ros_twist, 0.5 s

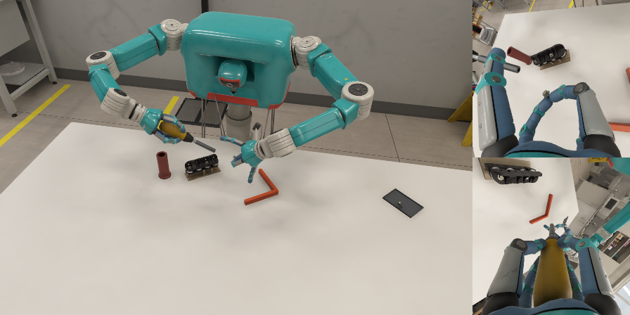R 492 -68 997, -24 81 -53, 13 57 81, 28, tips 0 -19 123, 21 0 122, 0 23 122, -21 0 122. L 462 114 909, -24 -70 -67, -94 33 -1, 0, tips 0 6 110, 84 0 117, 0 -7 110, -88 0 116. Base. Camera 1302 339 1649, -74 -20 -64, -27 96 2

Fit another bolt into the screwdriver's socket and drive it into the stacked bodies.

right_twist: {linear: {x: 0.000, y: 0.000, z: 0.000}, angular: {x: 0.00, y: 0.00, z: 0.00}}
right_gripper: {position: 0.014}
right_thumb: {thumb_x: 0.000, thumb_y: 0.000, thumb_z: 0.000}
right_index: {index_x: 0.000, index_y: 0.000, index_z: 0.000}
right_middle: {middle_x: 0.000, middle_y: 0.000, middle_z: 0.000}
right_ring: {ring_x: 0.000, ring_y: 0.000, ring_z: 0.000}
left_twist: {linear: {x: -0.021, y: -0.055, z: -0.034}, angular: {x: -0.34, y: 0.11, z: 0.00}}
left_gripper: {position: 0.000}
left_thumb: {thumb_x: 0.000, thumb_y: 0.000, thumb_z: 0.000}
left_index: {index_x: 0.000, index_y: 0.000, index_z: 0.000}
left_middle: {middle_x: 0.000, middle_y: 0.000, middle_z: 0.000}
left_ring: {ring_x: 0.000, ring_y: 0.000, ring_z: 0.000}
cmd_vel: {linear: {x: 0.000, y: 0.000}, angular: {z: 0.000}}
